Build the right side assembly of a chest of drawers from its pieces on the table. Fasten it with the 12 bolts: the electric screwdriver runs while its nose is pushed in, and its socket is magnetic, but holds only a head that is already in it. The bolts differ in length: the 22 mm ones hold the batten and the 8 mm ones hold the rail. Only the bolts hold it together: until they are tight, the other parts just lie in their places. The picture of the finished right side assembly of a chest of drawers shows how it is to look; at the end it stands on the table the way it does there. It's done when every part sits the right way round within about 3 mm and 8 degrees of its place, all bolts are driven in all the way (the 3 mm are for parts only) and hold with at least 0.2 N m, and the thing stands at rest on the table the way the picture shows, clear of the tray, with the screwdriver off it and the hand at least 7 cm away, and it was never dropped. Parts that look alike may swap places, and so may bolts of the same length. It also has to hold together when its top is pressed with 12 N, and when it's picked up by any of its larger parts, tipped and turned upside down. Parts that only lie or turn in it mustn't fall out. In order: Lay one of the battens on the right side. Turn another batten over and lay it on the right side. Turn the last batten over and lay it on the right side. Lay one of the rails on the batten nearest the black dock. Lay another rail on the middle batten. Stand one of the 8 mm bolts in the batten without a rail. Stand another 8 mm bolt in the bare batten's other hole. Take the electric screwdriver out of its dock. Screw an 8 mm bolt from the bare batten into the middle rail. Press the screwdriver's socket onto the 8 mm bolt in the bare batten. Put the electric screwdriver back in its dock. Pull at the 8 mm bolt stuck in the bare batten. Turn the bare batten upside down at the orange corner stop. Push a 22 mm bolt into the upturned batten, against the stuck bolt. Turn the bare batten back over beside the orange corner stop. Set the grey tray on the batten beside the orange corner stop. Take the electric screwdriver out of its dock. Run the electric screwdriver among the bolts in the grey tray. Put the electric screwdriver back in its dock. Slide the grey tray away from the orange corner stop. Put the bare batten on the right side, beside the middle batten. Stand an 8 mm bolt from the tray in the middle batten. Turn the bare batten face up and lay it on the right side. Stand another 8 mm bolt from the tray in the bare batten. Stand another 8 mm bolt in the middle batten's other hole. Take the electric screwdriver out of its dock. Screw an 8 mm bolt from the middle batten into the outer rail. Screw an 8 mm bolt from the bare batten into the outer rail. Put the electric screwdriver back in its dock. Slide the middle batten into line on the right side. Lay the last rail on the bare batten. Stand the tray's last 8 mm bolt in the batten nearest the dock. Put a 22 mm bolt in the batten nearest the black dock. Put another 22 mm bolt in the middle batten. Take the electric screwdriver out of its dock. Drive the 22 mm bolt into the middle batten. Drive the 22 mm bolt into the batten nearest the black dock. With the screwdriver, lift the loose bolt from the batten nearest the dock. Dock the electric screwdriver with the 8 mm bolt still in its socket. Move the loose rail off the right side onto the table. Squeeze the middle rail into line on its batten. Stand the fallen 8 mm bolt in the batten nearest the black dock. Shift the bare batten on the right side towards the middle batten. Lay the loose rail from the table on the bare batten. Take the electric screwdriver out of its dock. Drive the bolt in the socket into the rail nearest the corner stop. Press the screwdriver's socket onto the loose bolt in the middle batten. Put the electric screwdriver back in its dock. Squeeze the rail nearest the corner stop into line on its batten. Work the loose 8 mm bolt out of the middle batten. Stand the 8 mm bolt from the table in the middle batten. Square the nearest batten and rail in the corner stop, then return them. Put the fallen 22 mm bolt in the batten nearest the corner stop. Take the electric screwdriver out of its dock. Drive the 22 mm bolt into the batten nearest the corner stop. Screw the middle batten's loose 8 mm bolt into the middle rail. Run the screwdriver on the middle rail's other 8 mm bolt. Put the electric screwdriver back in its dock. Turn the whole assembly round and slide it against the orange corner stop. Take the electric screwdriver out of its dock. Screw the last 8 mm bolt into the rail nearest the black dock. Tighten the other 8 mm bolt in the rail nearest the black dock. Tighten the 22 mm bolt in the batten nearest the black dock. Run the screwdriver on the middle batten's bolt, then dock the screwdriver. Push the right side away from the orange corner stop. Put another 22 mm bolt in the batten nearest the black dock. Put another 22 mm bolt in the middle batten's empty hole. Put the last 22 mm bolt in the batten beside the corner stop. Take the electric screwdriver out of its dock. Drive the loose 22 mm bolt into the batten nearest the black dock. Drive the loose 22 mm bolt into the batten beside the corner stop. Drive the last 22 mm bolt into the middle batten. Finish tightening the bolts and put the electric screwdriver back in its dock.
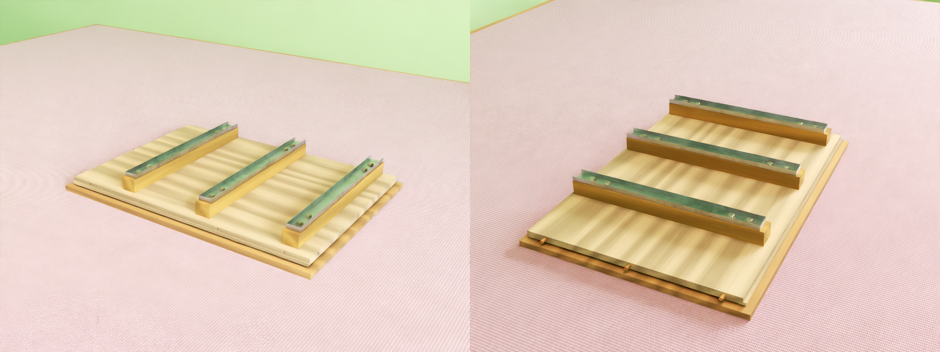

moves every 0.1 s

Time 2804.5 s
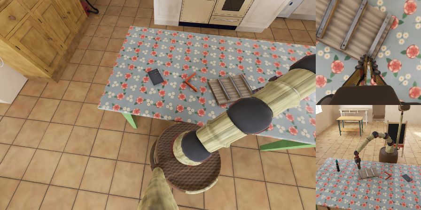C566 R684700367489598517575497567006e616575309

hold
hold
hold
R499499499
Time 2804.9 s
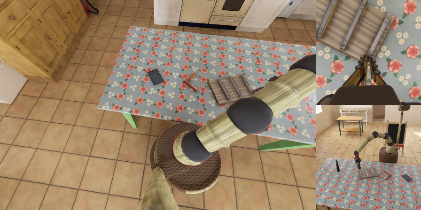C566 R684700367489598517575497567006e616575309

hold
R499500499
R499501499
R499498499
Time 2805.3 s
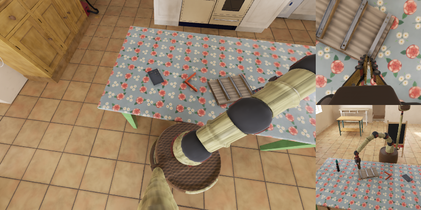C566 R684700367489598517575497567006e616575310

hold
hold
hold
hold
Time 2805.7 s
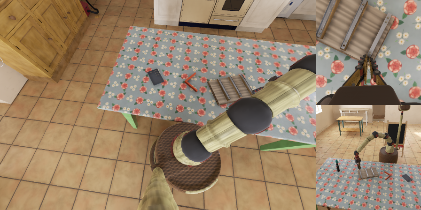C566 R684700367489598517575497567006e616575309

hold
hold
hold
hold
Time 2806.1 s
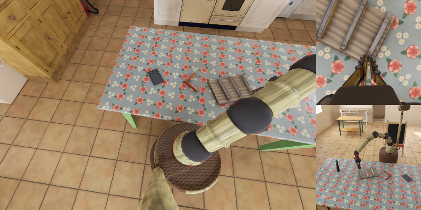C566 R684700367489598517575497567006e616575309

hold
hold
hold
hold
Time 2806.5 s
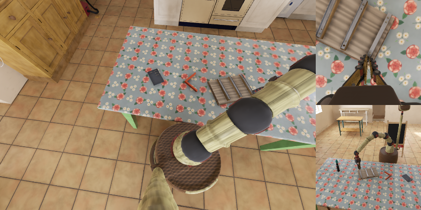C566 R684700367489598517575497567006e616575309

hold
hold
hold
hold
